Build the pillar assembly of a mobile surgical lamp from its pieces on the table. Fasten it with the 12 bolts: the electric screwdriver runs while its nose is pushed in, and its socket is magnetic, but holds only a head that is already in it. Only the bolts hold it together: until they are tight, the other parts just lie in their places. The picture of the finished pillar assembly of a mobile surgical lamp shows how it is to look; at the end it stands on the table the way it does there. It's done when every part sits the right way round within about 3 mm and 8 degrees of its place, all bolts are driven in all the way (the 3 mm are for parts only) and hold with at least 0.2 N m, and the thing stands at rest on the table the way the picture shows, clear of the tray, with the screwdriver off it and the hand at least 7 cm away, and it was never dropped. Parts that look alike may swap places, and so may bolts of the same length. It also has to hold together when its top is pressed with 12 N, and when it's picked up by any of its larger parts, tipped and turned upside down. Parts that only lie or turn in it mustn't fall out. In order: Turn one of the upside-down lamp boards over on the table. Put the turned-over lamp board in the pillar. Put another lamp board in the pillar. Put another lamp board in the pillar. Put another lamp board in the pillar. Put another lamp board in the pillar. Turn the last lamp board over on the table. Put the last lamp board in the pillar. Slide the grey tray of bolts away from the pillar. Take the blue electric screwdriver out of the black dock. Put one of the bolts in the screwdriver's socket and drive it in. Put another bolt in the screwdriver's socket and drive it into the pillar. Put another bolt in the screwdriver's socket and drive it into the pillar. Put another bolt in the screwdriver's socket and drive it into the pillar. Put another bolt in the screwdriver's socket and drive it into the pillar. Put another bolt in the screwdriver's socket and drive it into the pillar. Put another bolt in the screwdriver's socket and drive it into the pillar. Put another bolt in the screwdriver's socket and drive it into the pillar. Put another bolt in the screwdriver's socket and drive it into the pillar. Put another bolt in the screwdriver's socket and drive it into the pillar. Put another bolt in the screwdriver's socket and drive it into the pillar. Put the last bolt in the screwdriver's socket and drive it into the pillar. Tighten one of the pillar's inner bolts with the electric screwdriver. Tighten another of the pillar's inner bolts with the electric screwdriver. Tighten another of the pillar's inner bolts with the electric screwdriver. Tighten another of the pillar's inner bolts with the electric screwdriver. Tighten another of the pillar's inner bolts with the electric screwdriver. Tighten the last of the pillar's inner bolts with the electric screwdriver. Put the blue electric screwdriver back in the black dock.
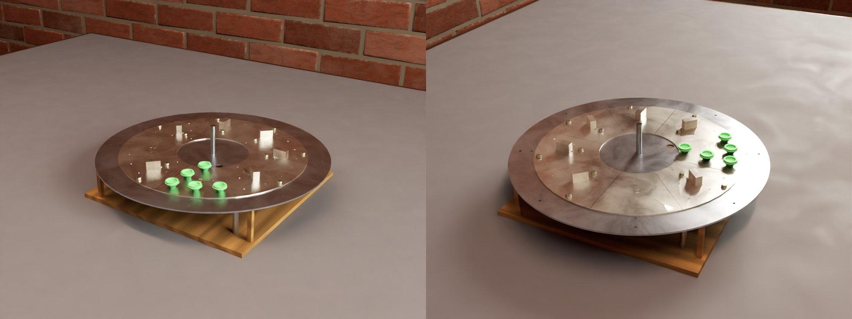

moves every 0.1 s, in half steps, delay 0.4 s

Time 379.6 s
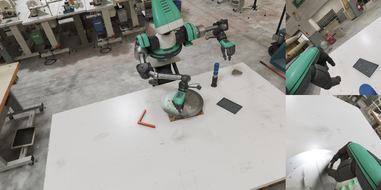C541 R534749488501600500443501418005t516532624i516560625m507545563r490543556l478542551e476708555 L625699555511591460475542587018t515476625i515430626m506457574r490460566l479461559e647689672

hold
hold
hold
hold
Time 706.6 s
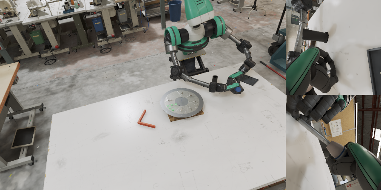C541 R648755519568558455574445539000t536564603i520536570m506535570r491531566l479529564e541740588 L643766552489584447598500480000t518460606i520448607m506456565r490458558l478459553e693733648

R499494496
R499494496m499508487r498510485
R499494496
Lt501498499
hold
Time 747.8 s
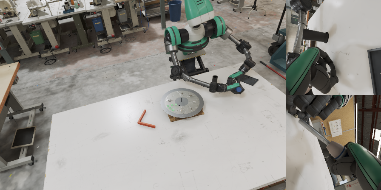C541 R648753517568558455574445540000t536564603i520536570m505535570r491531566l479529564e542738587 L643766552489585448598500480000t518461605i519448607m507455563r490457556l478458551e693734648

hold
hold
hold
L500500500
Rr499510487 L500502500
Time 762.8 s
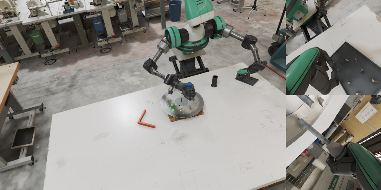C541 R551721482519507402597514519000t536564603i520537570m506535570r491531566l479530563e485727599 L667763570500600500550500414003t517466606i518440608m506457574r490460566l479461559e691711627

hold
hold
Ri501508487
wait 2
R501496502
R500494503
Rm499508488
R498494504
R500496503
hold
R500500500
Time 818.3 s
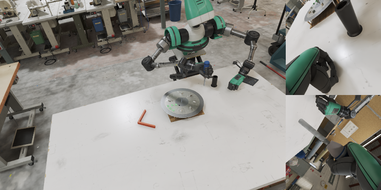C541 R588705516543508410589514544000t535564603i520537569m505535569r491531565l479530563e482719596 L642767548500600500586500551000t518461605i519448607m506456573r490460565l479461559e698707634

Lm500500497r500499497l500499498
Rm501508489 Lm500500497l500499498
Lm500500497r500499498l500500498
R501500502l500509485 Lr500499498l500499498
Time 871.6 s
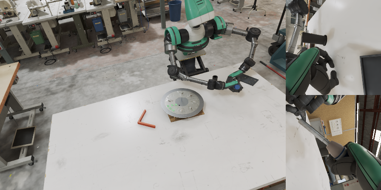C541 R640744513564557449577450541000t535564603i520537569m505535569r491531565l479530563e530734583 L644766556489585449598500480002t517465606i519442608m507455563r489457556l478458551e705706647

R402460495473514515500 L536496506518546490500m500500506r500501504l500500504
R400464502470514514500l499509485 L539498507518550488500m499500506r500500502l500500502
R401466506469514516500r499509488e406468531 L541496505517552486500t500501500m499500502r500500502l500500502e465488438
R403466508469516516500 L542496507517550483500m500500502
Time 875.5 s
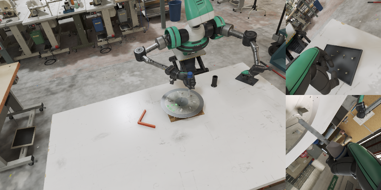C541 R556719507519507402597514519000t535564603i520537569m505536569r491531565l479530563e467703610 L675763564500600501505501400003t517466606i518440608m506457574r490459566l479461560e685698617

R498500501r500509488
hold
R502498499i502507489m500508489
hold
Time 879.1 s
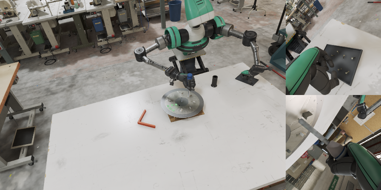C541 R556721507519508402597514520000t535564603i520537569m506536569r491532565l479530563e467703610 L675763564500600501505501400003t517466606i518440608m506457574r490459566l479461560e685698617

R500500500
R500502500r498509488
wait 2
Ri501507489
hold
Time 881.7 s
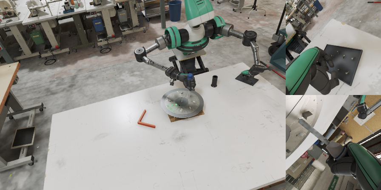C541 R556721506519508402597514520000t535564603i520537569m506536569r491532565l479530563e467704610 L675763564500600501505501400003t517466606i518440608m506457574r490459566l479461560e685698617

hold
R500500500
R500496500
R498494501
R497494503i502507489
R497496503
Rm499508489
hold
R498500501
Rr498509488
R500500500i501507489
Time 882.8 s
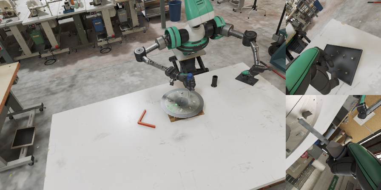C541 R556721506519507402597514520000t535564603i520537569m506536569r491532565l479530563e467703610 L675763564500600501505501400003t517466606i518440608m506457574r490459566l479461560e685698617

R500502500
Rr499509488
Rm500508489
hold
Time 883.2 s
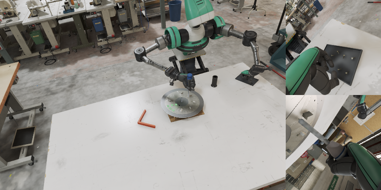C541 R556721506519507402597514519000t535564603i520537569m505536569r491532565l479530563e467703610 L675763564500600501505501400003t517466606i518440608m506457574r490459566l479461560e685698617

hold
Ri500507488
Rl499509485
hold
R500504500
R502508499
R502512499
R499512498i501507489
Rm501508489l500509485
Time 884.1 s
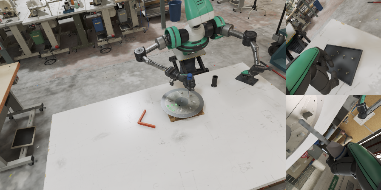C541 R556721506519508402597514520000t535564603i520537569m505536569r491532565l479530563e467703610 L675763564500600501505501400003t517466606i518440608m506457574r490459566l479461560e685698617

hold
Rr500509488
hold
hold
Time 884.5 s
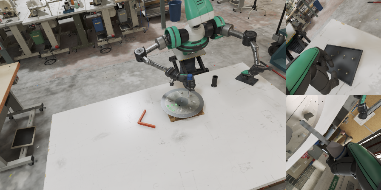C541 R556722506519508402597514520000t535564603i520537569m505536569r491532565l478530563e467704610 L675763564500600501505501400003t517466606i518440608m506457574r490459566l479461560e685698617

hold
Ri502507489
Rm500508489
hold
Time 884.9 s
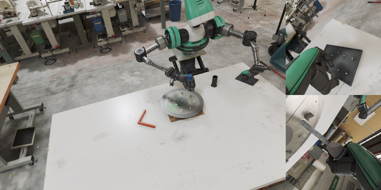C541 R556722506518509402597514520000t535564603i520537569m506536569r491532565l479530563e467704610 L675763564500600501505501400003t517466606i518440608m506457574r490459566l479461560e685698617

R501504502
R501498502
R500494503r499509487
R500496503
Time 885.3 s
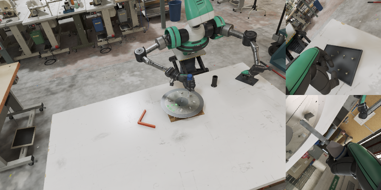C541 R556722506518509402597514520000t535564603i520537569m506536569r491532565l479530563e467704610 L675763564500600501505501400003t517466606i518440608m506457574r490459566l479461560e685698617

Ri501507488m499508489
hold
hold
R500498500
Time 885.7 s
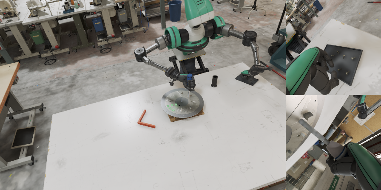C541 R556722506519508402597514520000t535564603i520537569m506536569r491532565l479530563e467704610 L675763564500600501505501400003t517466606i518440608m506457574r490459566l479461560e685698617

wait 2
Ri500507489
R501498502
R509500505499500508500r498509488e503496495
R518498506498500517500m500508490
R522498505497500521500e509510485
R526500507495500525500
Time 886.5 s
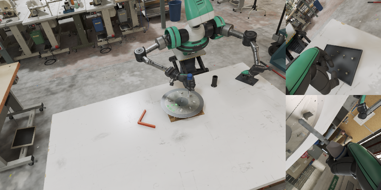C541 R556721506519508402597514520000t535564603i520537569m505536569r491531565l479530563e467703610 L675763564500600501505501400003t517466606i518440608m506457574r490459566l479461560e685698617

R531502506496500529500r499509488
R525502505496500524500i501507488
R514500504497500515500
R505496503
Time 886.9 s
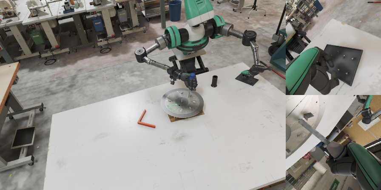C541 R559722507518507402595526519000t535564603i520537569m505536569r490531565l479530563e469704608 L675763564500600501505501400003t517466606i518440608m506457574r490459566l479461560e684698617

R501492502
R490482500502500490500
R475474498505500478500
R465476495507498468500m501508489
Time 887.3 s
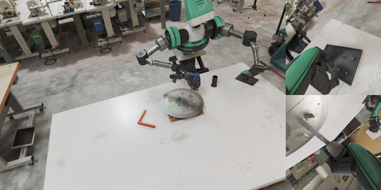C541 R564722508516507402590540518000t535564603i520537569m505536569r491531565l479530563e471708605 L675763564500600501505501400003t517466606i518440608m506457574r490459566l479461560e685698617

R465478495507498468500
R476484496505500478500i502507489r500509488
hold
hold
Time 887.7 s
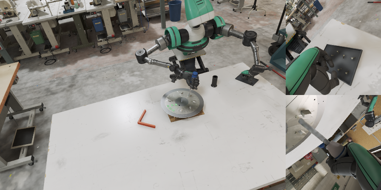C541 R560719507517507402594530519000t535564603i520537569m505536569r491531565l479530563e470706606 L675763564500600501505501400003t517466606i518440608m506457574r490459566l479461560e685698617

Rm500508489r499509488
hold
Ri501507489
Rm499508489
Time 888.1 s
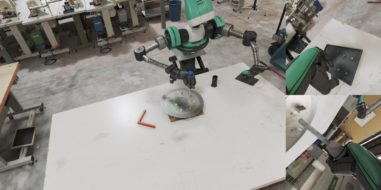C541 R557716506519507402597517520000t535564603i520537569m506536569r491532565l479530563e467701610 L675763564500600501505501400003t517466606i518440608m506457574r490459566l479461560e685698617

hold
hold
hold
Ri500507489
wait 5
Rr498509488
hold
hold
Ri501507488r499509488
hold
Rm500508490
hold
hold
hold
L507502502498510501500
L515506503498520501500
Ri502507489 L517510502499520498500
L514512501499514498500
L508512501500508500500
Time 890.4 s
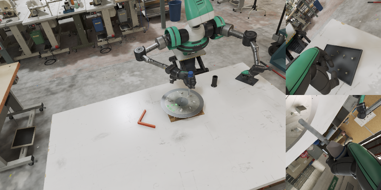C541 R556717507519507402597517520000t535564603i520537569m505536569r491531565l479530563e467701610 L675763564500600501504501400003t517466606i518440608m506457574r490459566l479461560e685698617

L503510500
Rr500509488 L500506500
hold
Ri501507489
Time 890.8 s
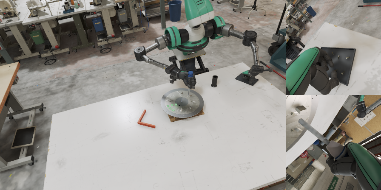C541 R557717507519507402597517520000t535564603i520537569m505536569r491531565l479530563e467701610 L678765564500600500492500400003t517466606i518440608m506457574r490459566l479461560e686698618

hold
Rr499509488
hold
Lt500495500i500504500
hold
Rm501508489 Li500504500
Ri500507489l500509485 Li500504501
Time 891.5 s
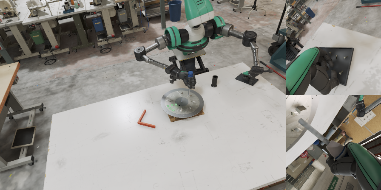C541 R556717507519507402597517520000t535564603i520537569m505536569r491532565l479530563e467701610 L678766564500600500491500400003t517466606i518440607m506457574r490459566l479461560e685699618

Li500504501
Lt500498500i500504500
Rm500508489 Lt500496500
Lt500499500i500500501
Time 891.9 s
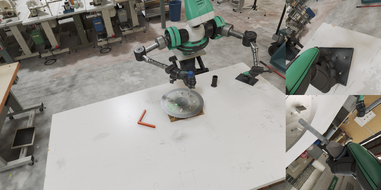C541 R556717507519507402597517520000t535564603i520537569m506536569r491532565l479530563e467701610 L679766564500600500491500400000t517461606i519445607m506457574r490459566l479461560e685699618

Lt500499499i500502499r500500499l500500499
Rm499508489r498509488 Lt501497497i501505497m500500497r500500497l500500498
Lt501495496i501506496l501500497
Lt501495497m500500497r500500497
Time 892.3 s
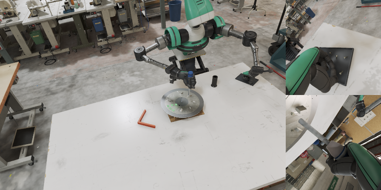C541 R556716507519507402597517520000t535564603i520537569m506536569r491532565l479530563e467701610 L679766564500600500491500400000t517460607i519447608m506457574r490459566l479461560e685699618

Ri501507488 Lm500500497r500500497l501500497
Lm500500497r500500497
Rr499509488 Lm500500497r500500497l500500498
Lm500500497r500499497l500500498
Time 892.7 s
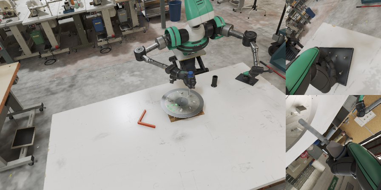C541 R556717507519507402597517520000t535564603i520537569m505536569r490531565l479530563e467701610 L679766564500600500491500400000t518460606i519447607m506456571r490460563l479461557e685699618

Lm500500497l500500498
Lm500500497r500499497l500499498
R513488503504500499500 L498492501498498501500m500500497e503490500
R531478503510498497500l499509485 L497480503498494501500m500499498r500499498l500499499
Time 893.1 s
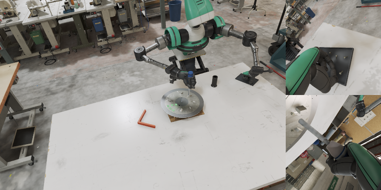C541 R556716507519507402597517520000t535564603i520537569m505536569r491531565l479530563e467701610 L679766564500600500491500400000t518460606i519447607m506456568r490460560l479461555e685699618

R555484501518492493500m500508489 L490478500498486504500i501506497l500499499
R575504500527488488500r500509488 L482486497498478510500r500499499l500499499
R591520500531486484500i502507489 L475494492497470513500r500499499l500499499
R594528498533486483500l500509485 L472498492497464515500
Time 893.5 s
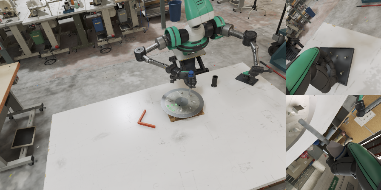C541 R558715507519509402597516520000t535564603i520537569m505536569r491531565l479530563e467702609 L678765564499600499492499400000t518460606i519447607m507456564r490459557l479460552e685698618

R596528496536484483500 L469500494496460517500l500499500
R596528496536484483500 L469498494494458515500
R597528498536484483500e575534453 L469498494494458515500e517506517
R597532498536484483500 L468498493493458516500
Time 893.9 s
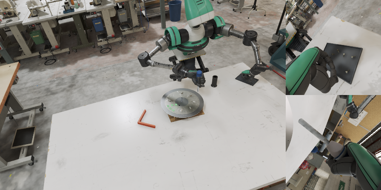C541 R575718506529525407595502530000t535564603i520537569m505536569r491532565l479530563e475710600 L674763563493600497510498401000t518460606i519448608m507455563r490457556l478459551e686698618

R594530495533484483500i501507489r499509488 L466498494493458516500
R593532493533484483500 L468500496491458515500
R593530496534486485500 L468500496490460513500
R592532502533486486500m500508490e590518477 L465500498489460515500e534504542
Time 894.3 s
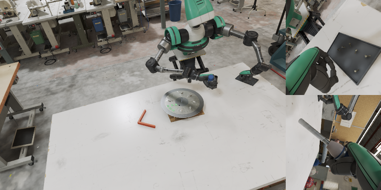C541 R597725506543543421590481539000t535564603i520537569m505536569r491532565l479530563e491720589 L667762561484598490541497409000t518460606i519448608m507455563r490457556l478458551e689700621

R588538513527488488500 L465498498487458513500
R583544522521492491500i500507489 L465498498486458511500
R578542529515494493500 L463498497485458510500
R574540533512496495500r498509489e554514505 L463500497485460510500
